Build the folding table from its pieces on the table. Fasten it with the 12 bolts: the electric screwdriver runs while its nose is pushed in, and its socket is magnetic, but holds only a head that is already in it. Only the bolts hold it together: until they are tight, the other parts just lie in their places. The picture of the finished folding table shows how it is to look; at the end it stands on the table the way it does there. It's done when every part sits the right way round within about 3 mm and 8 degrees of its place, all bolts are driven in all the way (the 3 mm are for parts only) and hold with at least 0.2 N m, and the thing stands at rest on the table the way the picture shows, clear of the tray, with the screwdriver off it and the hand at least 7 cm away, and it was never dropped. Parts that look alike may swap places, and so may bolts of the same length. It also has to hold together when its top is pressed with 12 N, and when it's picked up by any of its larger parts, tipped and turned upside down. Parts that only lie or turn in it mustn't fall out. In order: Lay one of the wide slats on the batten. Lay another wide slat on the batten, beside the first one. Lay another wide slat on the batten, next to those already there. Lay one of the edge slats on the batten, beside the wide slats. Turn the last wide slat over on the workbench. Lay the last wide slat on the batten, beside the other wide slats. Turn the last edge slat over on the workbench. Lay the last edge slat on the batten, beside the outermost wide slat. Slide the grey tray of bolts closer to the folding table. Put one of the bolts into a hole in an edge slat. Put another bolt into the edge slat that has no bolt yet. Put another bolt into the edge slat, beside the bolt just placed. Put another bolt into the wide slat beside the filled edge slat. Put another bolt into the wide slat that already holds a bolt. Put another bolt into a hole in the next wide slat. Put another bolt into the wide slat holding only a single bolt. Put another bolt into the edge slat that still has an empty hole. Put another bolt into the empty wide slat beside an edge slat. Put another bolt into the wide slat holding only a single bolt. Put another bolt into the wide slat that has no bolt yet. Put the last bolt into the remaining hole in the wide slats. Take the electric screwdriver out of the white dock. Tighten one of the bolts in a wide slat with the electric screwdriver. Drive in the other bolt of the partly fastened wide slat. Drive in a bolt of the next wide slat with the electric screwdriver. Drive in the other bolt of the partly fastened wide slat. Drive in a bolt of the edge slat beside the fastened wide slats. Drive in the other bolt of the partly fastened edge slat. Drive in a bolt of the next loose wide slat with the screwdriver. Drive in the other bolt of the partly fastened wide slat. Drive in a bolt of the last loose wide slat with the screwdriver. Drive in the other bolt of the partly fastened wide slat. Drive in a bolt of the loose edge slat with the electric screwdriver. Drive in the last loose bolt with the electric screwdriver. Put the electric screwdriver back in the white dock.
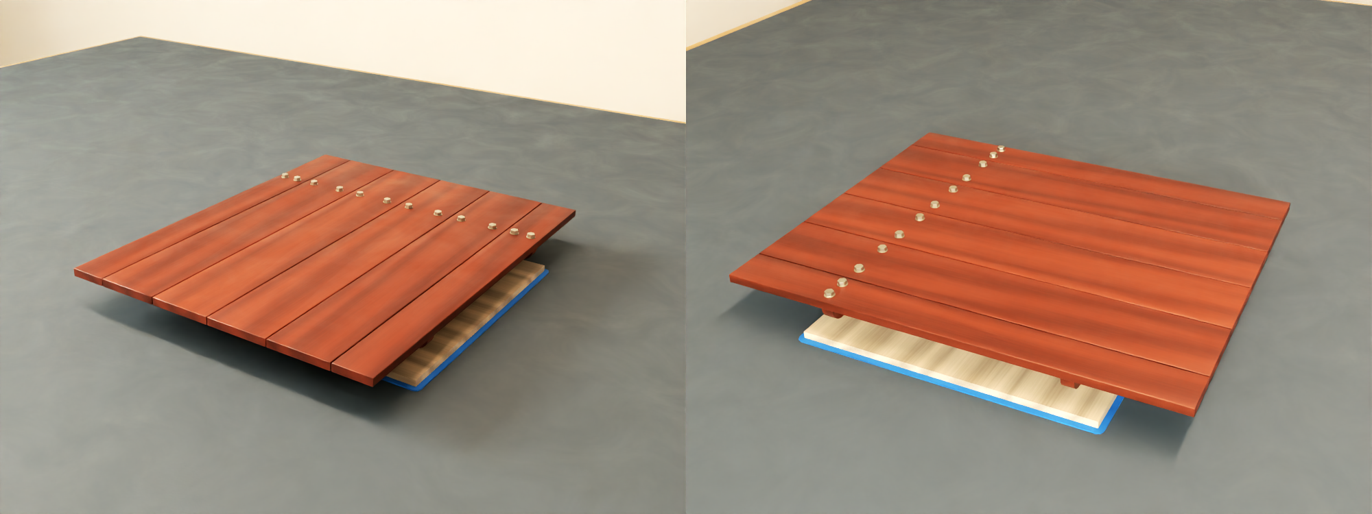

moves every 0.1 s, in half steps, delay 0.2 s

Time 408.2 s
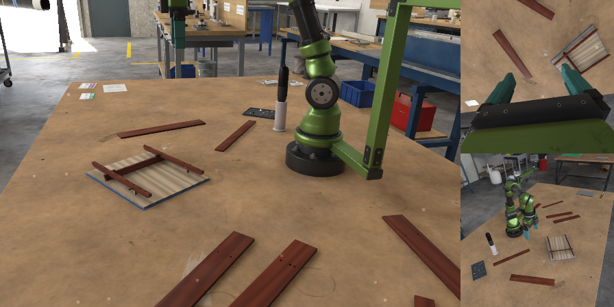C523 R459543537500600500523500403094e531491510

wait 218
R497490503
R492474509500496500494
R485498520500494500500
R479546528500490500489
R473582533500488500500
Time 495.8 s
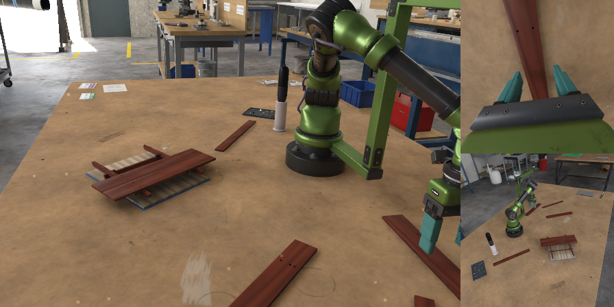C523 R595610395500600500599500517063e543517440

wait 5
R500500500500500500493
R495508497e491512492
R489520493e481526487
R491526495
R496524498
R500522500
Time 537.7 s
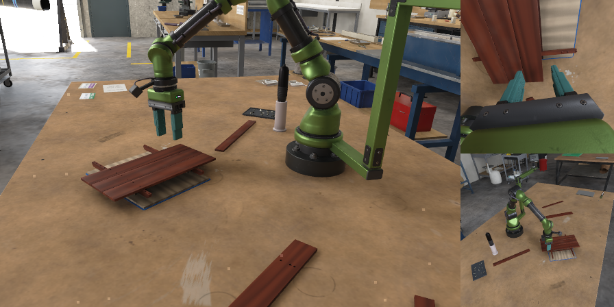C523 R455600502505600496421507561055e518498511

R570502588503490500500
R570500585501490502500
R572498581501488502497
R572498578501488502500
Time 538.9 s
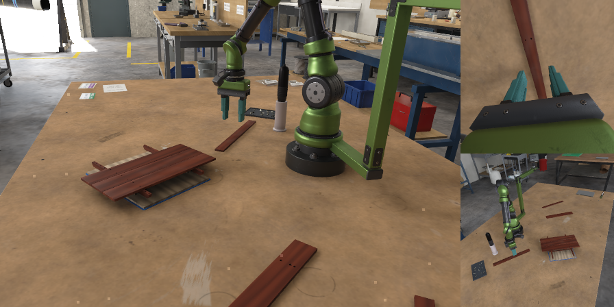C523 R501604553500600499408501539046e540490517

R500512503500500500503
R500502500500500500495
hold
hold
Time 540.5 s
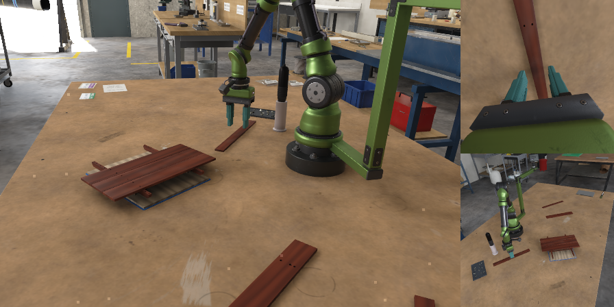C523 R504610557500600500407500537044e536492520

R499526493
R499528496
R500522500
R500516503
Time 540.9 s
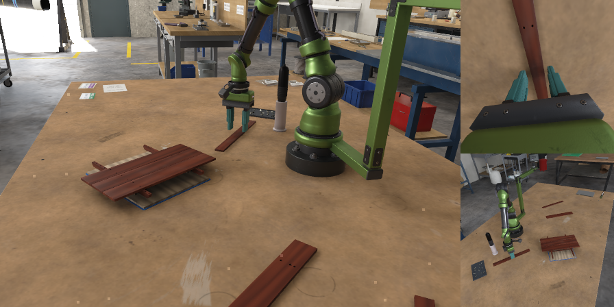C523 R504614556500600500407501537037e534493521

R498512501
R500510500
R502508499
hold
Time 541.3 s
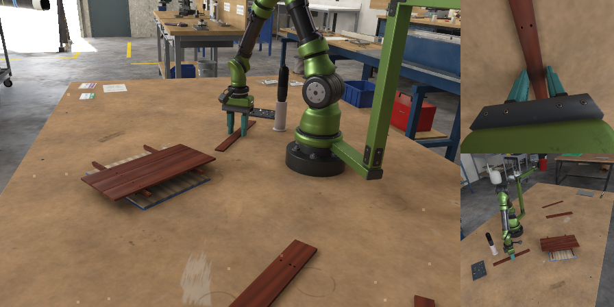C523 R504617556500600500407501537037e532495524

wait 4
R502502499500500500503
R500498500
R500496500
R500496500500500500495
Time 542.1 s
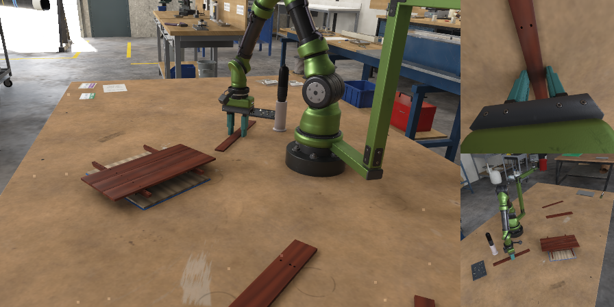C523 R504618556500600500407500537038e531495524

hold
hold
R500500500500500500484
hold
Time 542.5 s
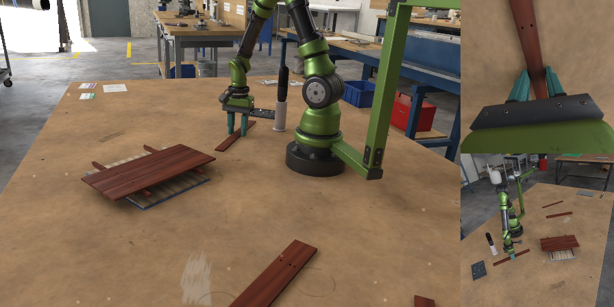C523 R504617556500600500407500537035e532494524

hold
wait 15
R500494500
R497472500
R492448494
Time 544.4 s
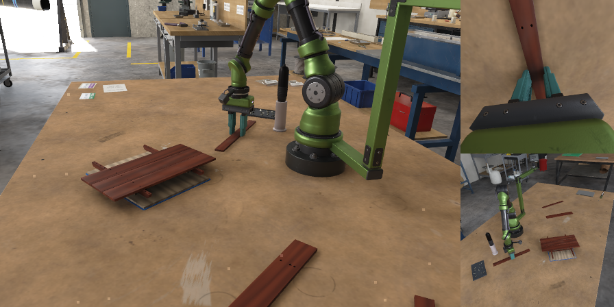C523 R504617556500600500407500537028e532494524

R483436470500504500500
R474438443501508502500
R465456423501510504500
R459476409501510504500
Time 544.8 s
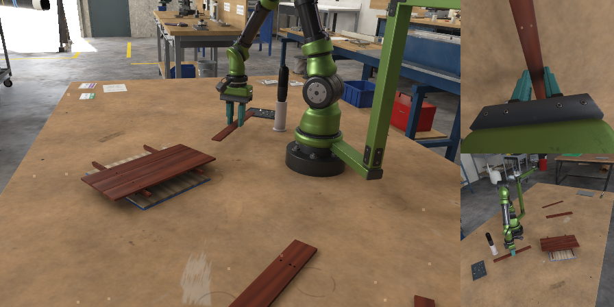C523 R501606552500600501408499539028e537491517

R458486405500510503500
R459488406501510504500
R460488404501512504500
R457490401501512504500
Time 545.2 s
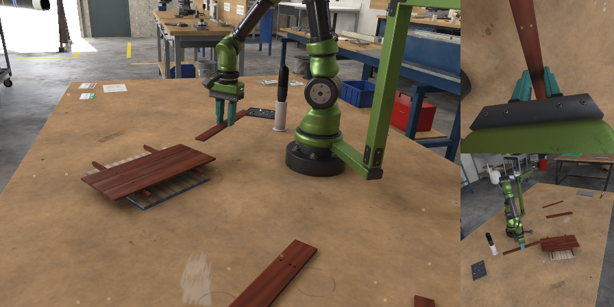C523 R493601532497600502411497546028e543488508

R454494403501512504500
R455500407501510504500
R458502408501510504500
R464502406503510503500
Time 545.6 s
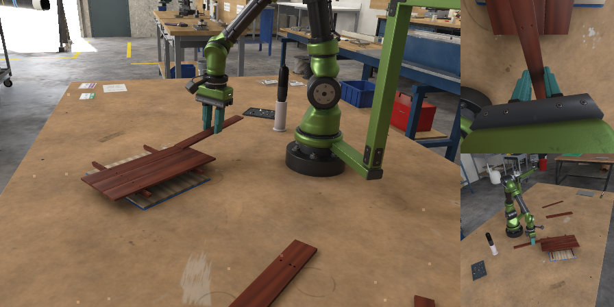C523 R483599511494600504416493553028e543487503

R468504405501510502500
R471504405500510503500
R471502405501510504500
R471502405501508504500
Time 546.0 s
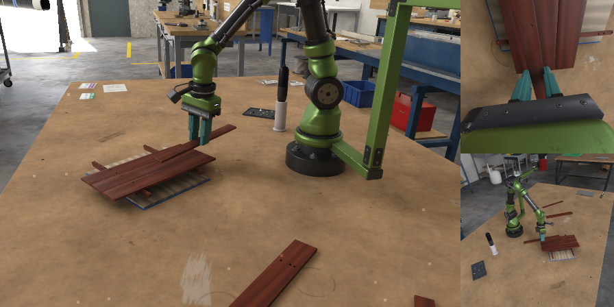C523 R476600491493600506420491559028e537489499

R470504403501508502500
R467508403501508502500
R472516412501508504500
R482524427500506503500
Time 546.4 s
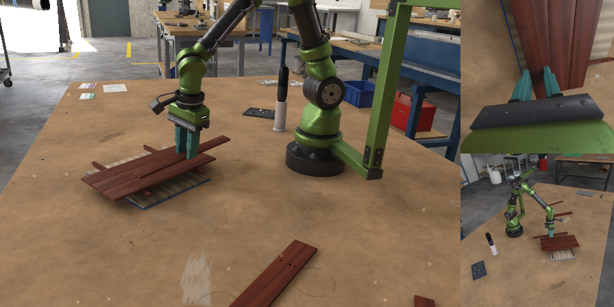C523 R469600470492599508424488564028e529492492

R489530455
R495530481
R497520497
R501506502501500502500
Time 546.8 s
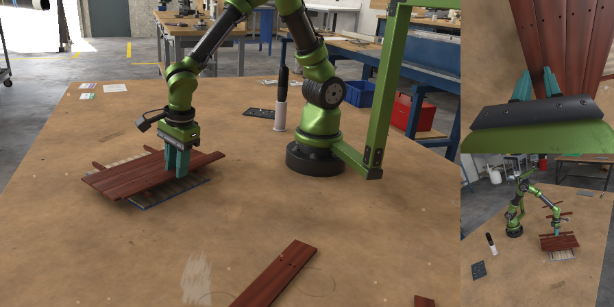C523 R465606456491599509426487567028e521498483

R501500502
R500500500500500500500
hold
hold
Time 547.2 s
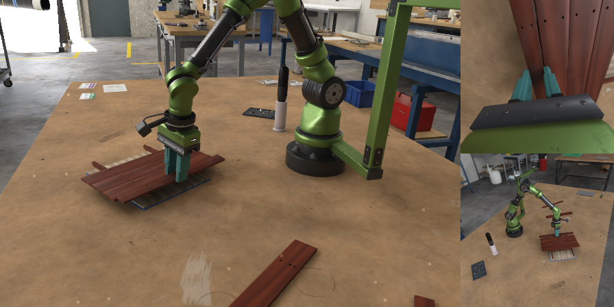C523 R465608456490599510427486566028e520499482

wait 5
R496502501e492502506
R493504501
R494506499
R499506498
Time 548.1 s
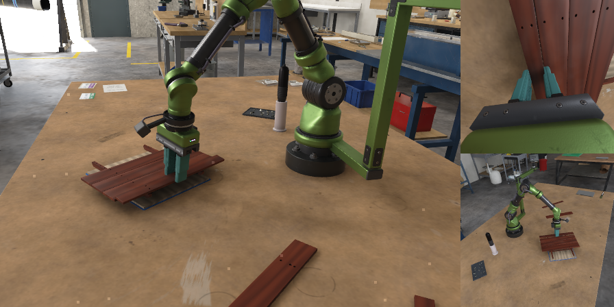C523 R465608457490599509427487567028e519499483

R500504500
R501504502
R501504502
R500506500
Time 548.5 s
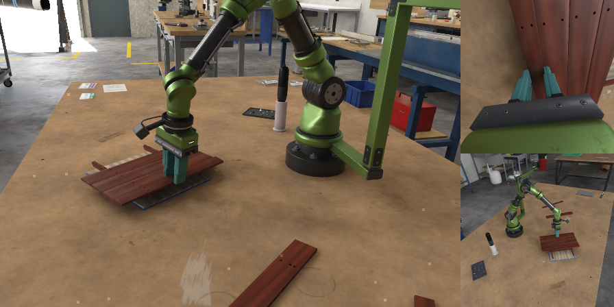C523 R464609456490599509427487567028e518500483

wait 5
R500504500500500500514
R500502500500500500504
R500500500500500500505
R500498500
R500496500
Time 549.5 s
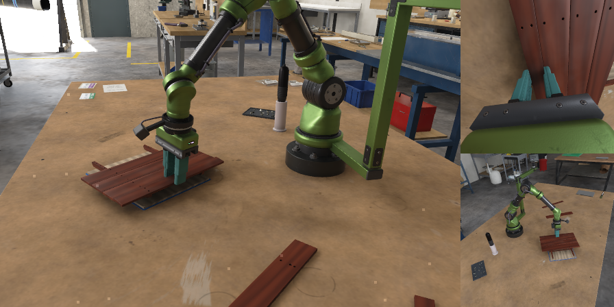C523 R464609456491599509427487567028e518500482

hold
hold
hold
hold
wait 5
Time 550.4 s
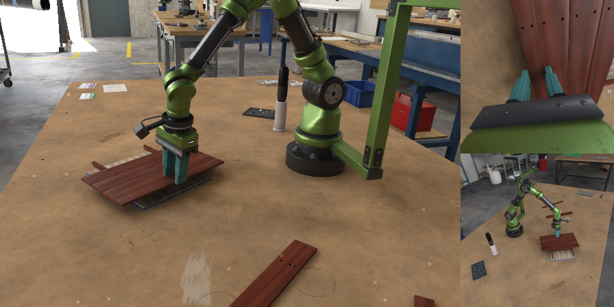C523 R464609456491599509427487567033e518500483

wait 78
R503494500500498500500
R505472496500494500500
R512454490500486500503
R531458475499460498500
R551474461499436498506
R560486453499426498500
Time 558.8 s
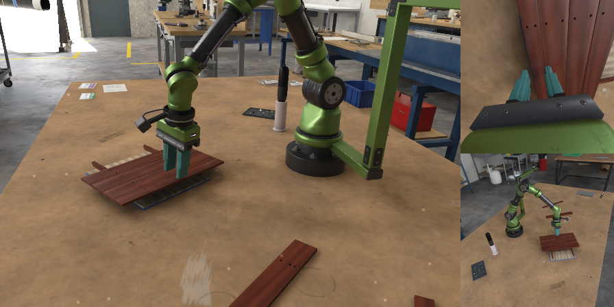C523 R465605456490599509425487564033e522497484

R563494451499422496503
R563496454499422496500
R563498456499422496500
R561500455500422497500
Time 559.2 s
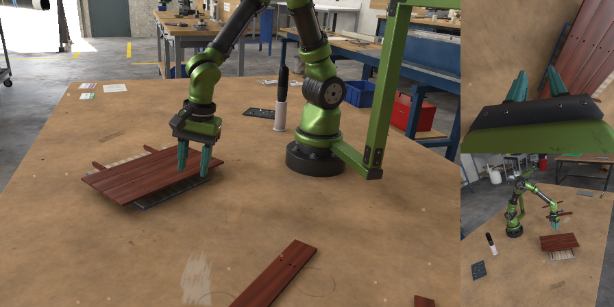C523 R478600446489599502402489516042e529493486

R559502452502422496505
R557498453502422496500e496502501
R555498457502422496503
R555500460502422496500
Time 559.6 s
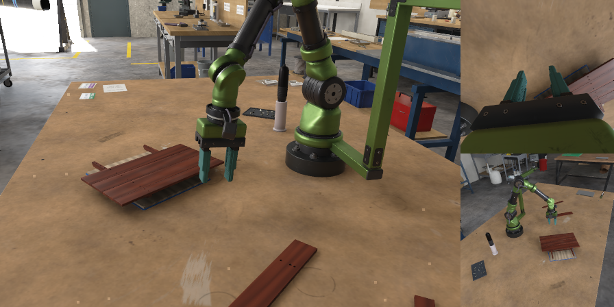C523 R491599436492600497410491458047e531492486

R557500459503422497503
R558500457502422499500
R558502457503422497500
R555504457503422497500
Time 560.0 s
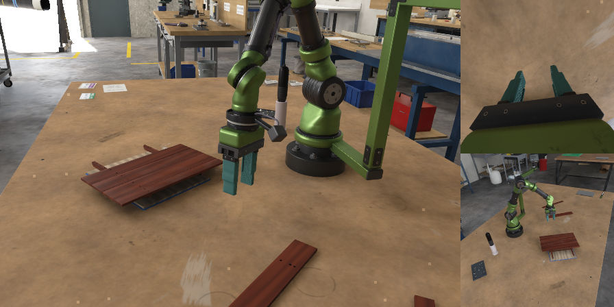C523 R502599428496600495442494419053e530493485

R554504458503422500505
R554506458503422500500e477518475
R553508457503422500503
R554510456503422500500
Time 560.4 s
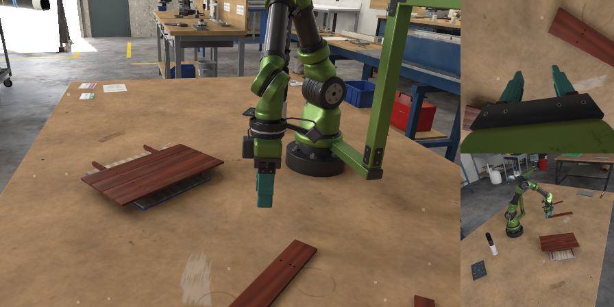C523 R516600418500600497505497400058e528495481

R557514453503424500500
R555524457501428502500
R547532466501438502500
R528536480501464502500
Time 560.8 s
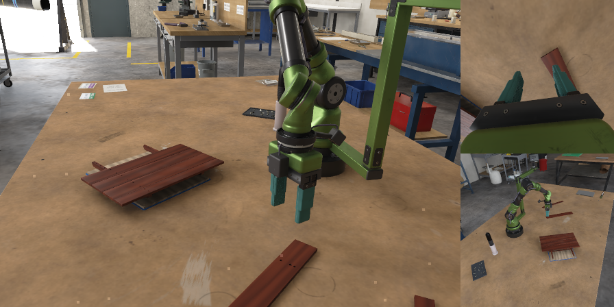C523 R528602408501600499559499420061e523500472

R509534492500486500505
R502520499
hold
hold
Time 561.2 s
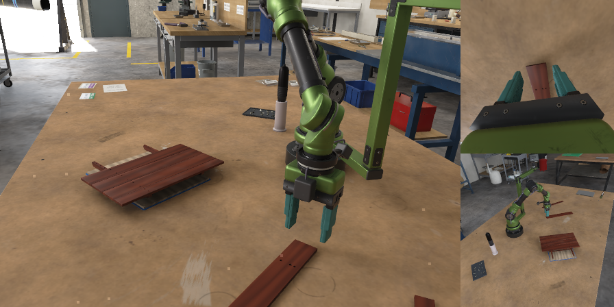C523 R534609403500600500581500441061e521506464

hold
R500500500500500500497
hold
hold
hold
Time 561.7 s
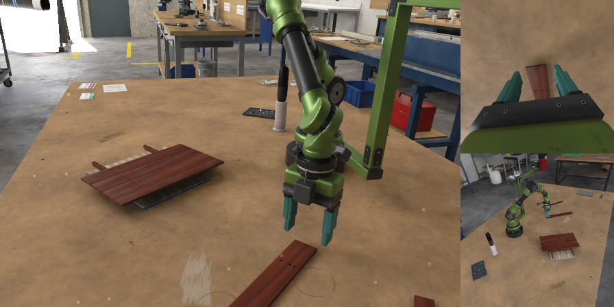C523 R534610403500600500581500441066e521506464

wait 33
R500502500500500500493
R496510498
R495522497
R495526497
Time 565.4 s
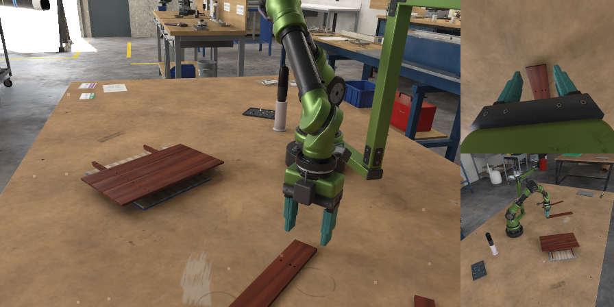C523 R534610403500600500581500441063e521506464

R496524498
R499520498
R500514500
R500510500
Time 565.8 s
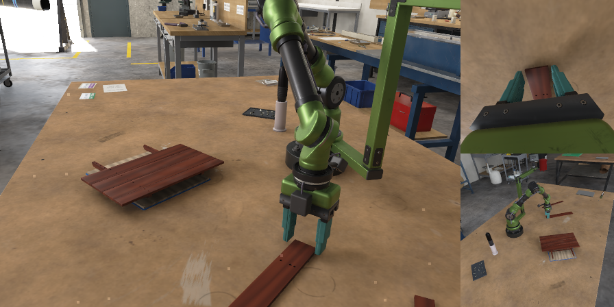C523 R533616403500600500581500441056e520509461

R501510502
hold
R500502500
hold
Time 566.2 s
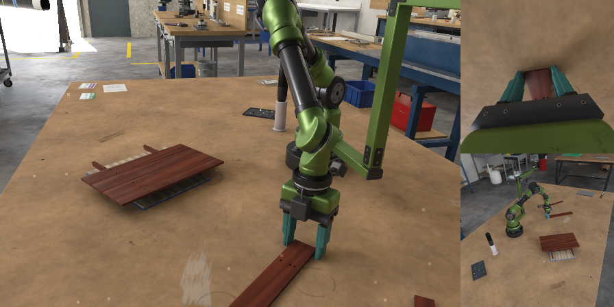C523 R534618403500600500581500441056e519510460

hold
hold
R500502500500502500482
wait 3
R498502501
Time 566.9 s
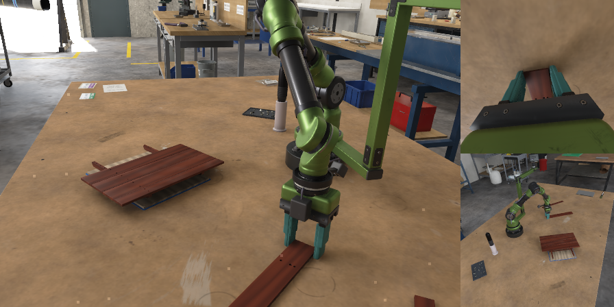C523 R534618402500600500581500441050e519510460

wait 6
R498498501500500500504
R500478503503500497500e493496511
R500452503506502495500
R497424503514510491500
R495406507521516485500
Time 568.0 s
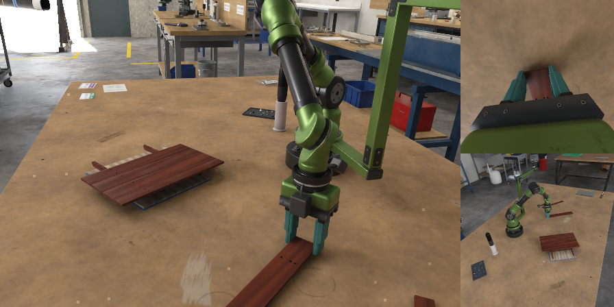C523 R534615403501600502580500441047e519510461

R498398510525520477500
R502396509527522473500
R502394509527524473500e494502502
R499394511527524473500
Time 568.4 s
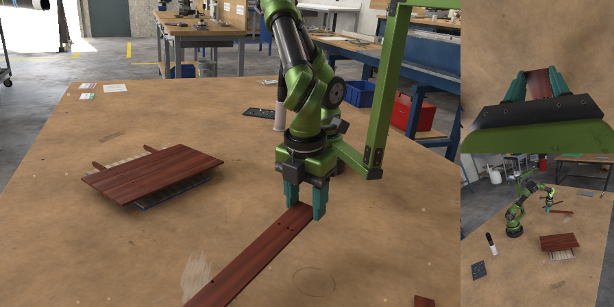C523 R533594405516597516572500431047e520506466

R500400516526526468500
R506404516526530466500
R505410519524534463500
R502414522521538462500
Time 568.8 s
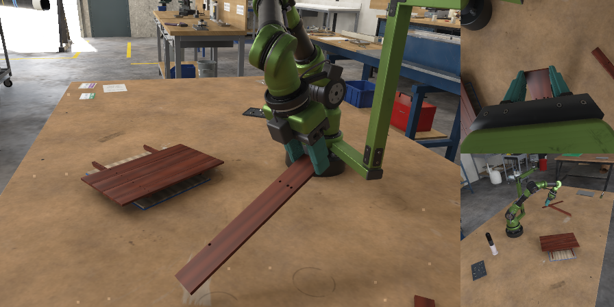C523 R533575407537589528560500420047e518506466

R499420524519538461500
R501424523515536459500
R502432522513536456500
R501438520511534457500
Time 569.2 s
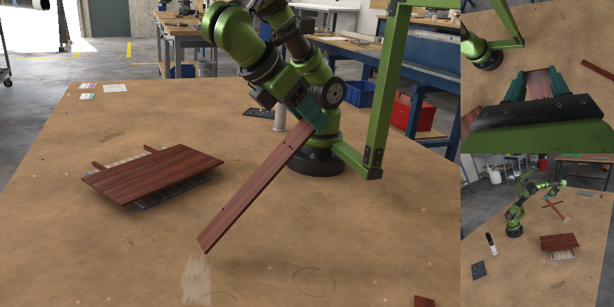C523 R534556411568569526536500407047e515506471

R498446520507532455500e487492547
R498456520506532454500
R498468520502532452500
R495476519499530452500
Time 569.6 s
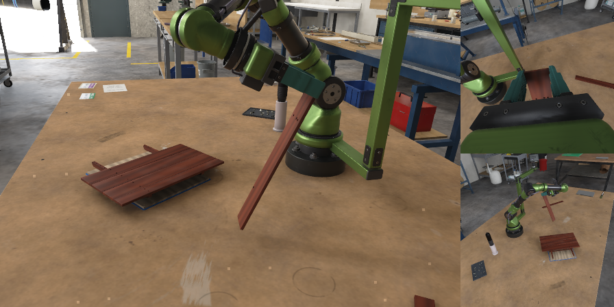C523 R534541416593537507508499400047e513504480

R494488521496526451500
R495500519494522448500
R495514519491520448500
R495524519489516449500
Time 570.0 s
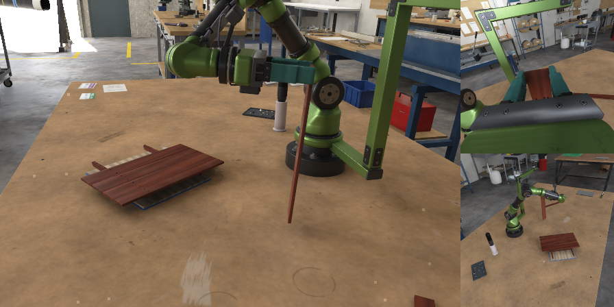C523 R533537421599500486486499401047e512503489

R496528517490510456500
R494530515493504467500
R482534512496502483500
R466536512499500498500
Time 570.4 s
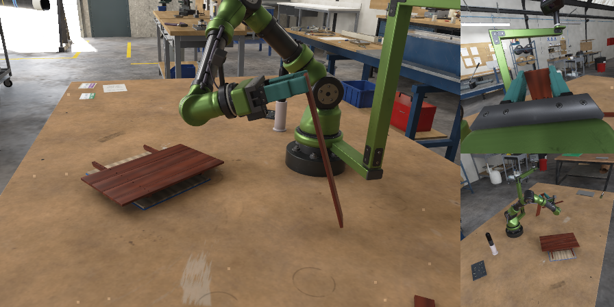C523 R532542424590464477475500403047e502510493

R445538514504500515500
R426542517508500525500
R422544518510500538500
R424544518512500550504
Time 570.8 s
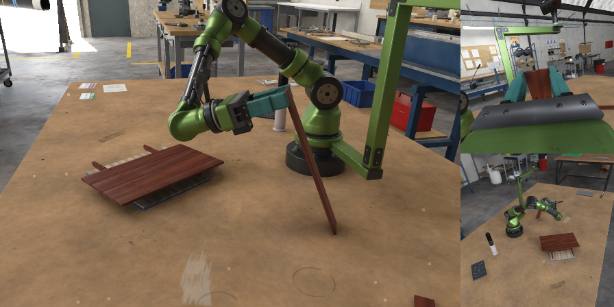C523 R522550427591466476474500403047e495519495

R429544517513500557500
R433546516514500555500
R440548515514500555500
R446550513514500555500
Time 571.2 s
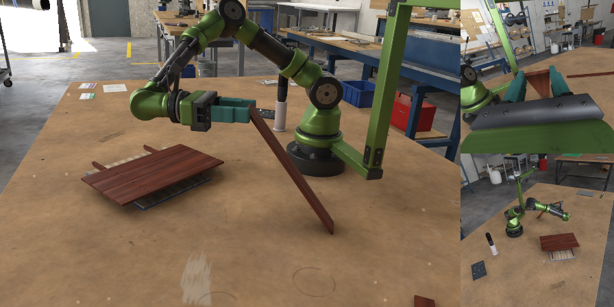C523 R506559431597503475475500403048e494520498

R453554512514500555500
R457556514514500555500
R462558510514500555500
R465558508514500555500
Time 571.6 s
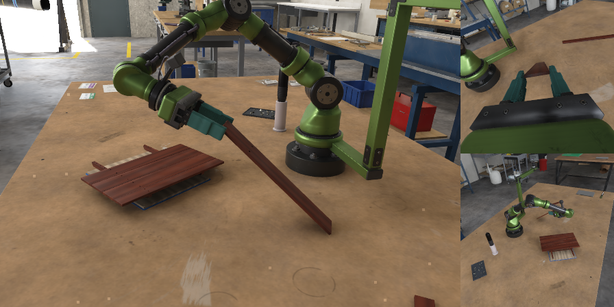C523 R495571434587543477475500403048e497516496

R469560507514500555500
R472562507514500555500
R474566506514500555500
R473570504514500555500
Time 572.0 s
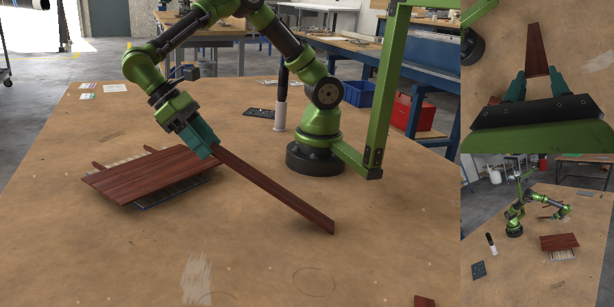C523 R488582436566573483475500403048e504509492

R477572503514500555500
R481574502514500555500
R484568503511500545500
R488560502507500533500
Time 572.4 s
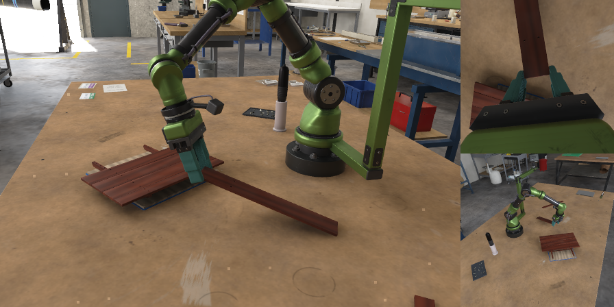C523 R482599438527596494474501403047e512502488

R491552502505500522500
R494546499503498513500
R496542501503498510500
R498538501502500509514
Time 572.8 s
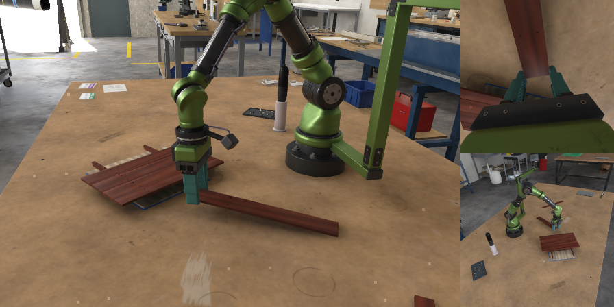C523 R480612438505600499474500403047e515502483

R501522502501500504511
hold
R499502498
hold
